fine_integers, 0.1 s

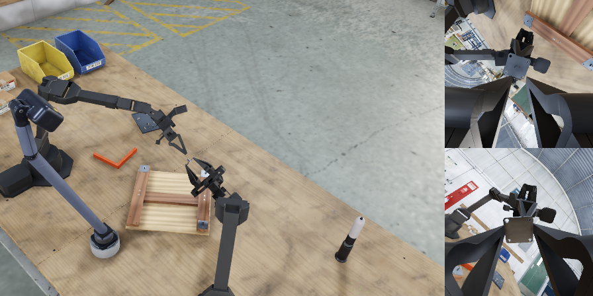R 352 -67 231, -15 84 53, 66 -31 69, 37. L 357 -26 262, 15 -83 -54, 54 52 -66, 20. Camera -453 -778 1339, 59 43 -69, 66 -74 10
35198,-6689,23059,-2804,-12307,-20841,3711,35673,-2626,26181,6054,23768,-12215,1956

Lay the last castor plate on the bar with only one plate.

35208,-6678,23042,-2807,-12309,-20840,2711,34994,-3129,25639,6008,23777,-12210,1958
